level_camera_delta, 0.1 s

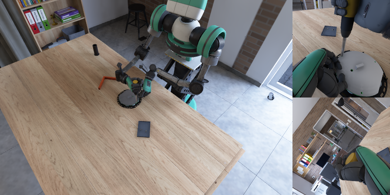R 6 811 825, 99 -12 -10, -11 -8 -99, 0, tips 36 64 103, 20 35 71, 6 34 70, -9 31 65, -22 30 62. L -53 994 894, -65 74 -16, -24 1 97, 3, tips 17 -34 106, 18 -60 108, 6 -44 74, -10 -40 66, -21 -39 60. Base. Camera 1774, 1 75 66, 100 -1 0

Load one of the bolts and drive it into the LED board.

R501505500501500498500t498503499i502509486m500510489r499513488l500511484 L500500500500500500501t500499500i500501500m500500500r500500500l500500500 B500500500
